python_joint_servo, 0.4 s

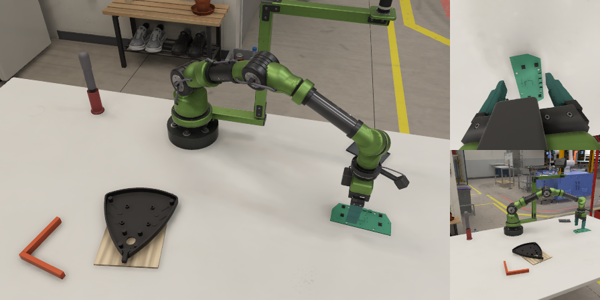R joints -57 58 17 55 -39 81 143, 244 516 52, 0 0 -100, -100 7 0, 84. Camera 1006 356 878, -72 -18 -67, -24 97 0
arm.servo_j([-0.992, 1.010, 0.295, 0.966, -0.673, 1.413, 2.491])
arm.gripper.move(0.084)

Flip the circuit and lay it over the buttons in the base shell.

arm.servo_j([-1.024, 1.166, 0.370, 0.764, -0.789, 1.480, 2.511])
